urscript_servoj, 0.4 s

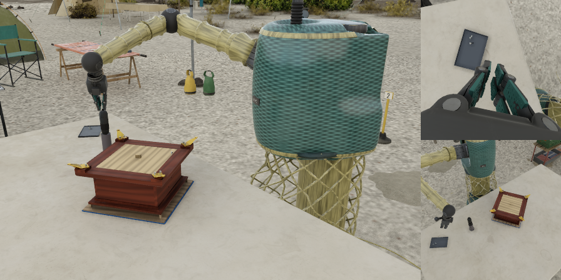R joints 117 51 52 96 -91 -92 140, 763 -458 159, -8 -41 -91, -98 20 0, 12. Torso joints 575. Base. Camera 788 1321 661, -27 -89 -37, -96 30 -1
servoj([2.0461, 0.8930, 0.9041, 1.6706, -1.5805, -1.5981, 2.4477])
rq_move(227)
set_torso([0.575])
set_base([0.000, 0.000, 0.0000])

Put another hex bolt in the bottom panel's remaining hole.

servoj([1.9495, 0.8429, 0.8489, 1.4562, -1.6217, -1.5874, 2.4446])
set_torso([0.576])
set_base([0.000, 0.000, -0.0002])
